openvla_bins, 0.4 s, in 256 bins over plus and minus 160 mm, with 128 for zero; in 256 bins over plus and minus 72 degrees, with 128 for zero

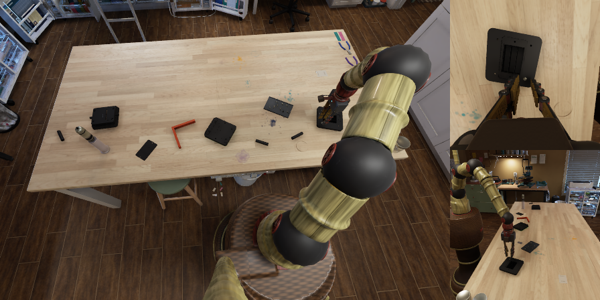R 518 -163 1048, 5 41 91, 2 91 -41, 27. Base. Camera 954, 0 -42 -91

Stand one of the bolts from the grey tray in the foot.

131 128 127 128 149 178 53 128 128 128
